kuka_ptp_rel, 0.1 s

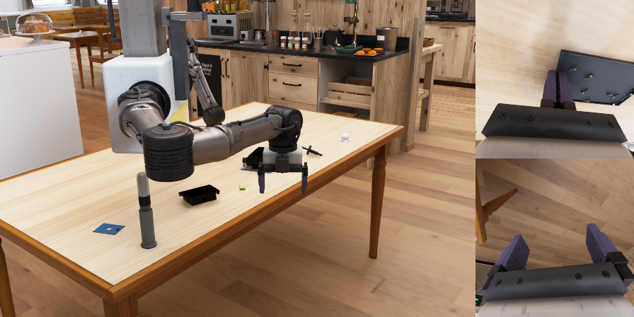R joints 91 68 -91 121 90 -90 143, 433 -327 229, 0 0 -100, 100 0 0, 94. L joints 42 109 -108 131 46 -35 17, 115 506 15, 2 1 -100, 43 90 2, 3. Torso joints 303. Base. Camera 475 -1494 733, -12 93 -34, 99 12 -3

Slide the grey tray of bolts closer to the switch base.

L: PTP_REL {A1 0.01, A2 0.06, A3 -0.22, A4 0.13, A5 -0.38, A6 0.05, A7 0.27}
L: GRIP(4.5)
